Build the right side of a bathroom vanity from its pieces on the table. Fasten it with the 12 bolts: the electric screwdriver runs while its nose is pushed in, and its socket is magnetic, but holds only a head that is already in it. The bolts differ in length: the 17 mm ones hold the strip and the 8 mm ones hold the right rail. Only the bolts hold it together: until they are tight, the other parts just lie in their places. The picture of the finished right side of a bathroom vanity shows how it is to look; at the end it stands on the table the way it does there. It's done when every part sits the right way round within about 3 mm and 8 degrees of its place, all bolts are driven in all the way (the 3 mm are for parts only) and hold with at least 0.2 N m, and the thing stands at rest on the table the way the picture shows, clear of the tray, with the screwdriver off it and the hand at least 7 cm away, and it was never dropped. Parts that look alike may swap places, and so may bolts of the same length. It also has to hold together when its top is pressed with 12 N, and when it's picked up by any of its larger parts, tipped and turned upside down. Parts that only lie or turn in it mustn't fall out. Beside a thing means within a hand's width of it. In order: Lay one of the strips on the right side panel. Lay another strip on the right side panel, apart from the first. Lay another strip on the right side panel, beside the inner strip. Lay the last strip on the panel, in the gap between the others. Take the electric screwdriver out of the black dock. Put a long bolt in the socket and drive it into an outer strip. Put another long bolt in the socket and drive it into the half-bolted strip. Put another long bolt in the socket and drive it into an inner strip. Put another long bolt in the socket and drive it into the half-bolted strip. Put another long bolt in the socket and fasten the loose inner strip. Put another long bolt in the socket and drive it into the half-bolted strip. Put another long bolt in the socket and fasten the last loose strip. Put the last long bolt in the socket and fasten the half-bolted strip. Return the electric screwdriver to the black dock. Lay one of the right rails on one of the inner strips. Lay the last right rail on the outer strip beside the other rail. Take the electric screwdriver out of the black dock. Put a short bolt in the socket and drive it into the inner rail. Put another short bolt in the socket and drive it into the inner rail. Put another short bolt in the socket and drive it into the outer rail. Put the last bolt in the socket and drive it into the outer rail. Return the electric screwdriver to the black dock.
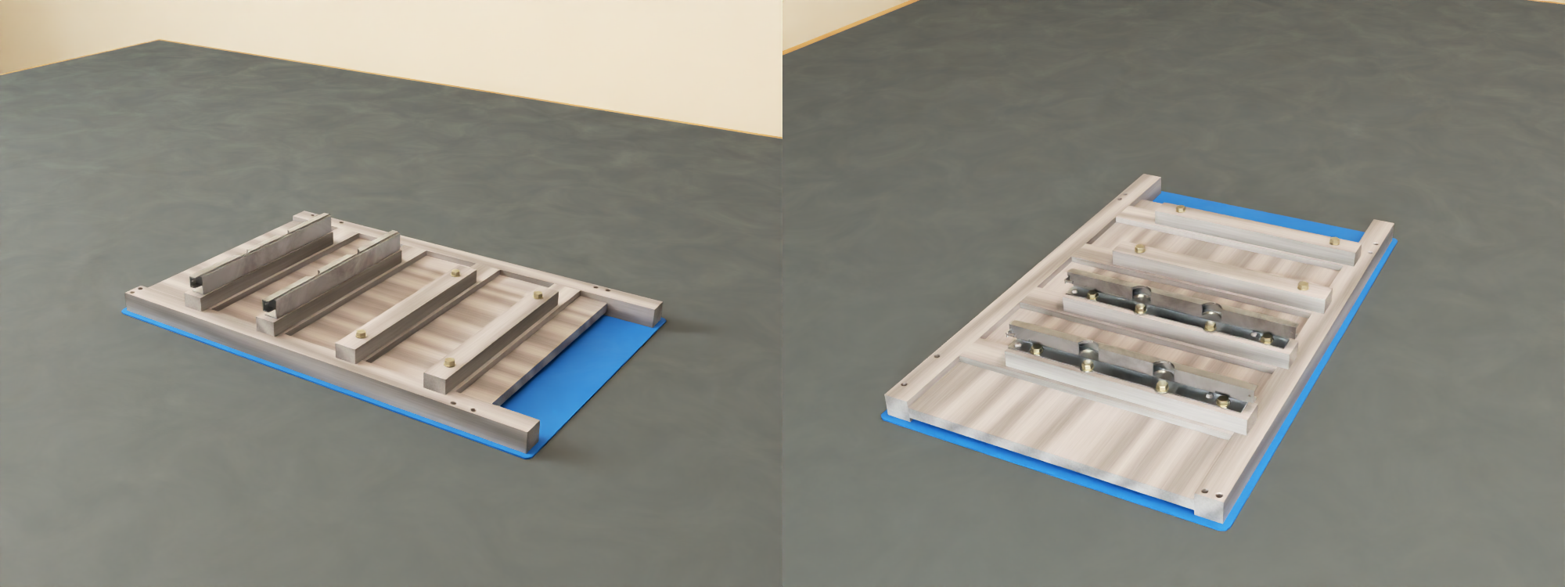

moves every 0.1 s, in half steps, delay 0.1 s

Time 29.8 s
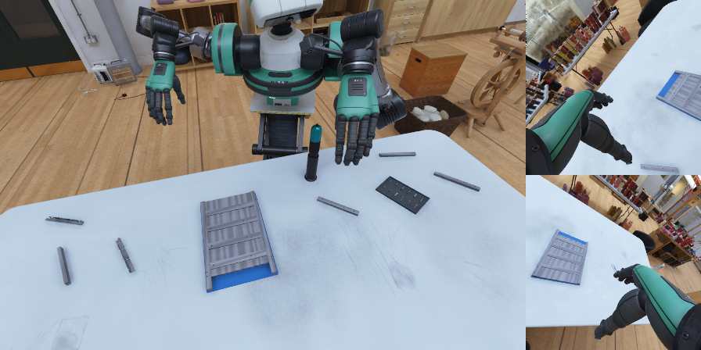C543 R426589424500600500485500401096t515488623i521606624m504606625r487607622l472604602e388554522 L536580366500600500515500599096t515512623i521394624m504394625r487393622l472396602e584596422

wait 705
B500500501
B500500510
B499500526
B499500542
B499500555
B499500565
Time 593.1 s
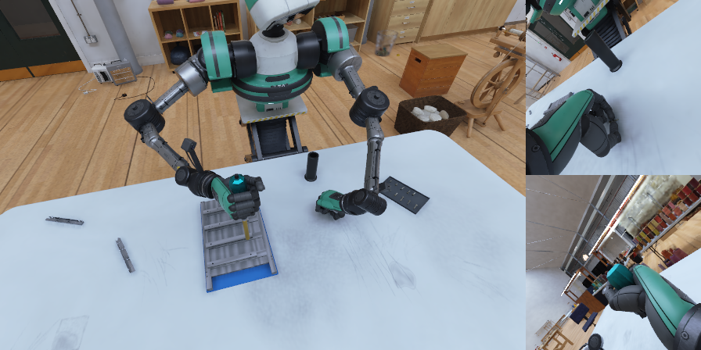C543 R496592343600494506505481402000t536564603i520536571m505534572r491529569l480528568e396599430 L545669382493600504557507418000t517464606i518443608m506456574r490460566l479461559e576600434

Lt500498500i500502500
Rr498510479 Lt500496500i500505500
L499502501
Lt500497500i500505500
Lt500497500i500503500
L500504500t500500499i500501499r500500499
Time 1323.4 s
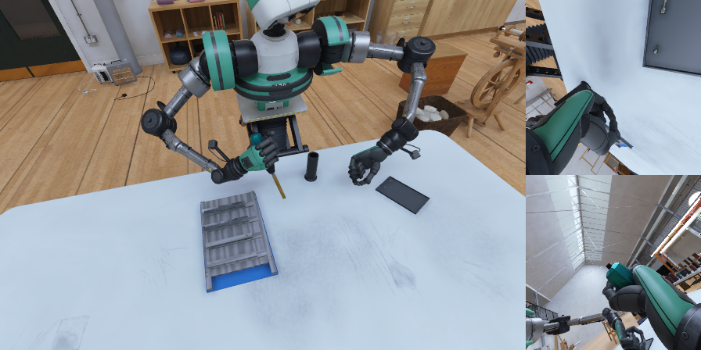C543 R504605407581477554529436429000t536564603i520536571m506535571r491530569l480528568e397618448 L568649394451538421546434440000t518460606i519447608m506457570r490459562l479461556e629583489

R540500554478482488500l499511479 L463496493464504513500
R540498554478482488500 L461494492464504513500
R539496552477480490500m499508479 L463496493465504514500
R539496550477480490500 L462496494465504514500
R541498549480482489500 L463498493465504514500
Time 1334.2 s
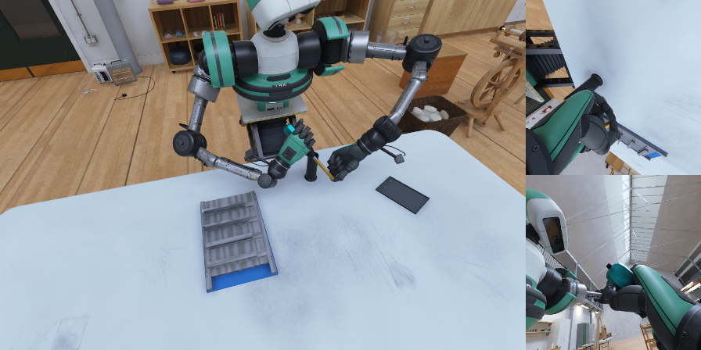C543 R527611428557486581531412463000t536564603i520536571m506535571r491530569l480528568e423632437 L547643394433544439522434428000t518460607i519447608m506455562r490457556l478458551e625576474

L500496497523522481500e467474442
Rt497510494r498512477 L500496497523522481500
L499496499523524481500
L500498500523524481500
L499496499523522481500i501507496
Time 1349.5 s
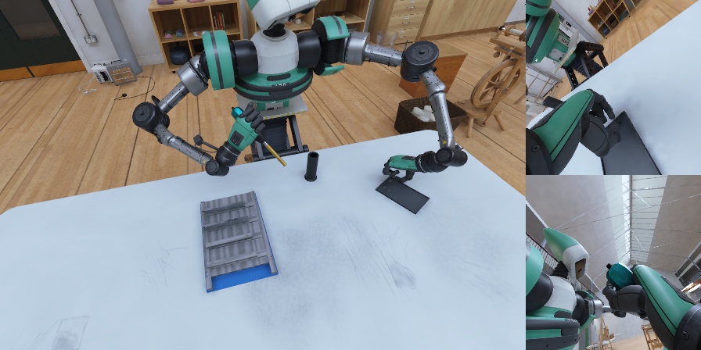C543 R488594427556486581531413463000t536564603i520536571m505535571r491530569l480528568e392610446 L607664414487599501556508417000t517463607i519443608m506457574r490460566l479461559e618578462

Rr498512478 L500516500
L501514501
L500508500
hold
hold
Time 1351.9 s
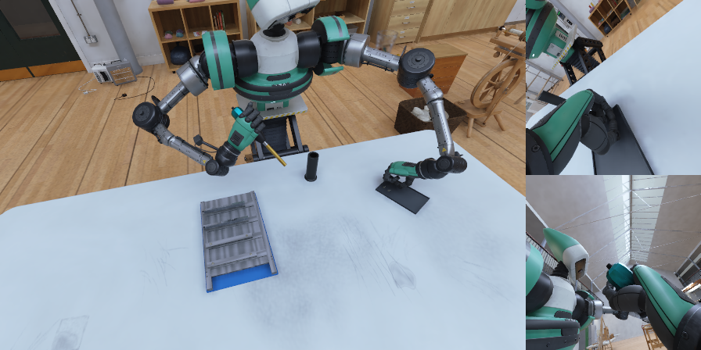C543 R488594427556486581531413463000t536564603i520536571m505535571r491530569l480528568e392610446 L608668412487599501557508418000t517460606i519446608m506457574r490460566l479461559e616582459

L501504501t500499499i500502499m500500498r500500499l500500499
Lm500500497r500500497l500500498
Lm500500497l500500497
Lm500500497r500500497
Lm500500497r500499498l500499498
Rl499511480 Lr500499498
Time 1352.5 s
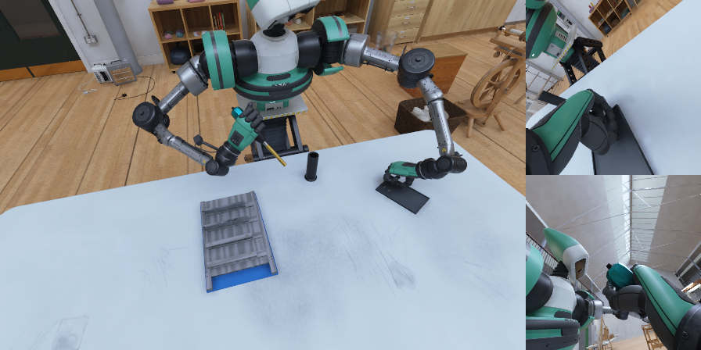C543 R488594427556486581531413463000t536564603i520536571m505535571r491530569l479528568e392610446 L608668412487599501557508418000t517460606i519446607m506457571r490460562l479461556e616582459

hold
hold
hold
Rr499512478
hold
hold
Lm500500499
hold
hold
hold
hold
hold
hold
Ri500507480
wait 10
Rr498512478
hold
hold
Ri501506481
hold
Rl498511480
hold
hold
hold
hold
Rl499511480
hold
hold
Rt497510494
hold
hold
hold
hold
hold
hold
L500502500
R504498501 L500492500
R510500501 L500480500m500500501
R513502501t498510493 L500464500
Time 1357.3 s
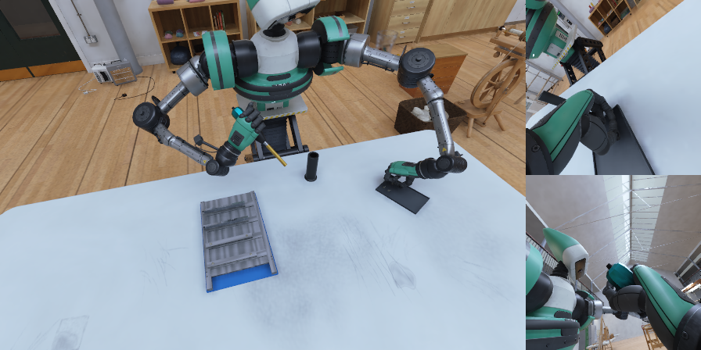C543 R488594427556486581531413463000t536564603i520536571m505535571r491530569l480528568e392610446 L608668412487599501557508418000t517460606i519447608m506457568r490459561l479460555e616581459

R514502502 L497452500497498500500r500500501
R516504504 L487454499490500502500m500500501l500500501
R519504506 L477460498480502506500
R523504505500500500500 L470474494473504508500
R526504505 L464486491469506510500
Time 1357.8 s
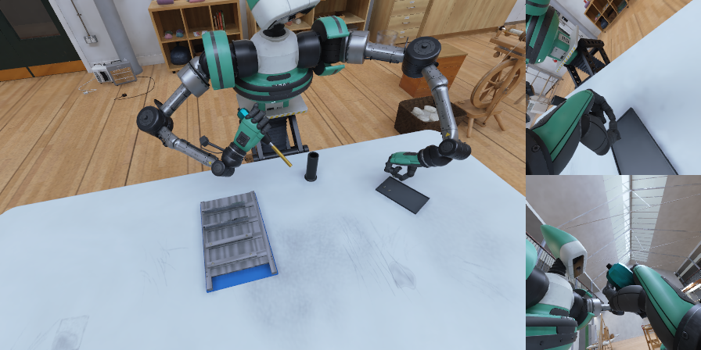C543 R493595428556485582531413463000t536564602i520536571m505535571r491530569l480528568e395613445 L605657411484598491556501417000t517460606i519447608m506457569r490459562l478460556e620575465

R528506505 L460492490465506511500
R530506506 L459490492462506511500
R530508506499500501500 L460492493464506510500
R528510505 L461492492465506511500
R527508503500500500500 L461494492465504511500
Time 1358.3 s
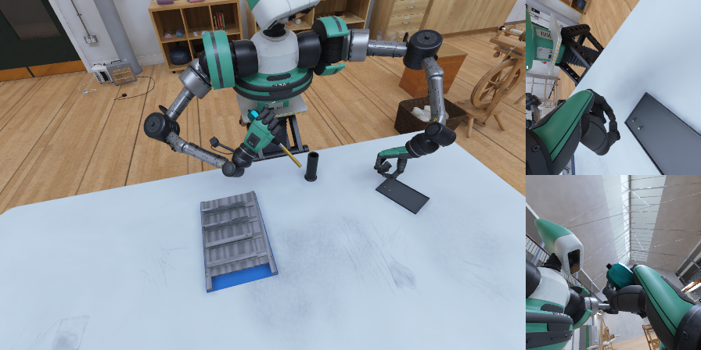C543 R501597429556485582531413462000t536564602i520536571m505535571r491530569l480528568e400618443 L594655407475589462552480417000t517460606i519447608m506457569r490459562l478460556e626574477

R530508503 L459494492464504510500
R531506505500500500500r499512477 L460494490464506510500
R531506505 L461494492464506510500
R531506505499500501500 L463494490465506511500
R531506505499500501500 L460494490465506511500
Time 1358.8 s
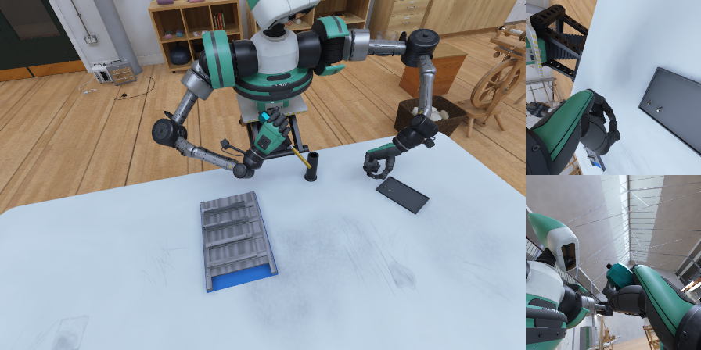C543 R508600430555483582531413461000t536564602i520536571m505535571r491529569l480528568e406623442 L583652403465570438551459425000t517460606i519447608m506457569r490459562l478460556e629576487

R528506505m499509481 L460496490464506510500
R530506506500500500500 L460496487464506510500
R531506505 L460496487464506510500e502506515
R531506505500500503500 L459496489465504511500
R530508503 L460496490464506510500
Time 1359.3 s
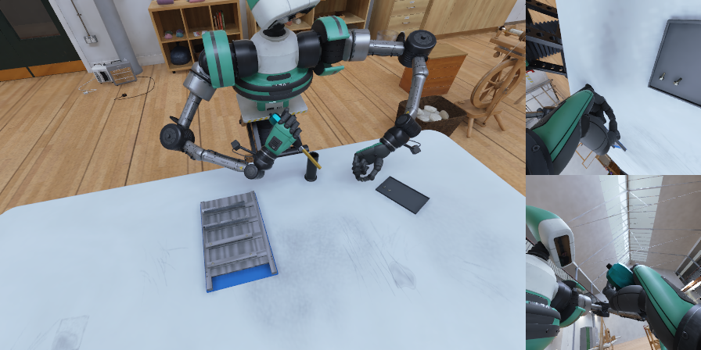C543 R517602431555482582531414460000t536564602i520536571m505535571r491529568l480528568e412627440 L573650399457544421552441438000t517460606i519447608m506457569r490459562l478460556e630579493

R530510503 L460498490464506510500
R527510500499500499500l498511480 L460496490464506510500
R524512498 L460496487464506510500
R521512495r498512478 L458496486464506510500
R517514494 L458498486465506511500
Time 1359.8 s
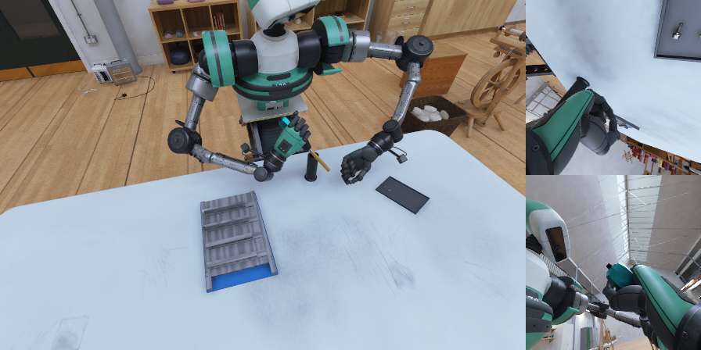C543 R524605431554482582532414460000t536564602i520536571m505535571r491529568l479528567e419630438 L562648395450513415555429457000t517460606i519447608m506457569r490459562l478460556e630583494

R514512494 L460498487465506511500
R513510495 L460496490468504508500
R511508494m500509481l499511480 L465490497476502505500
R508506494 L470484505487502502500
R505506494r499512478 L482486508
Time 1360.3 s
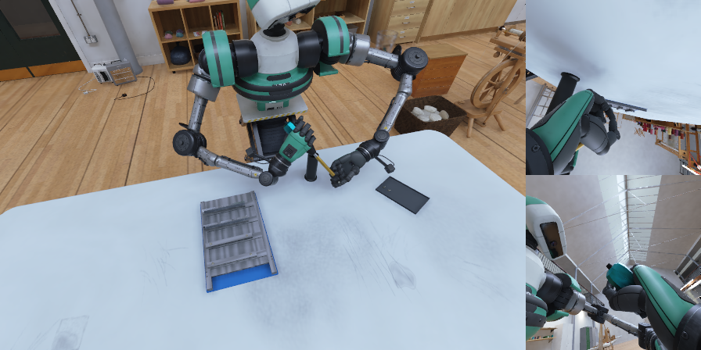C543 R527608429555482582532414460000t536564602i520536571m505535571r491529569l479528567e423632437 L552646393447488416560424474000t517459606i519447608m506457569r490459562l478460556e628592493

R504504498
R503502500
hold
L500498500
hold
L499498501
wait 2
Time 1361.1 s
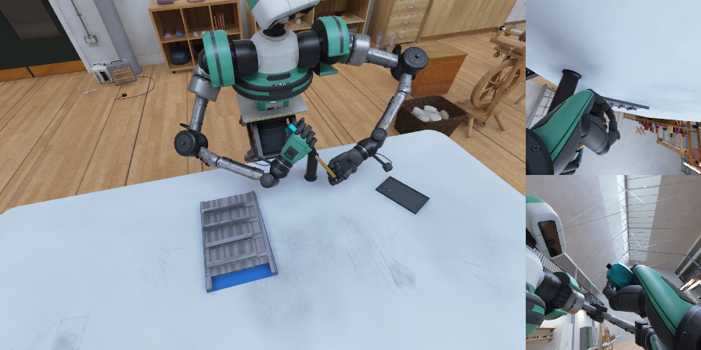C543 R528609428555482582532414460000t536564602i520536571m505535571r491530569l480528568e425632437 L550644394446487417559424474000t517459606i519447608m506457569r490459562l478460556e628592493

Lt501500500
hold
hold
Rr498512478
Lt499500500
hold
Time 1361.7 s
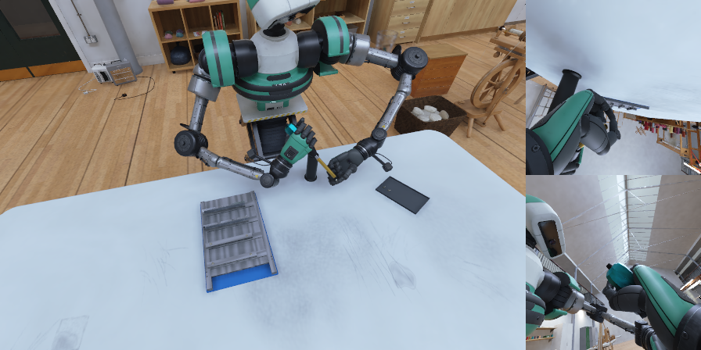C543 R528609428555482582532414460000t536564602i520536571m505535571r491530569l480528568e425632437 L550644394446487417559424474000t518460606i519447608m506457569r490459562l478460556e628592493

hold
hold
hold
hold
hold
hold
